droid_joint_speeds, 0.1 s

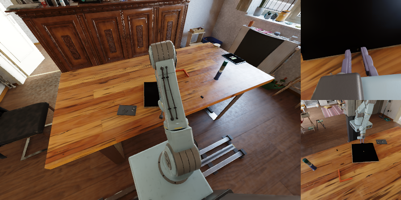R joints 8 47 -12 141 6 -50 27, 464 -137 34, 54 -20 -82, -35 -94 0, 23. Torso joints 514. Base. Camera 11 155 737, 59 -25 -77, -39 -92 0

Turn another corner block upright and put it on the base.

[0.00, -0.01, 0.00, 0.00, -0.01, 0.03, 0.00, 0.47, 0.000, 0.000, 0.000, 0.00]
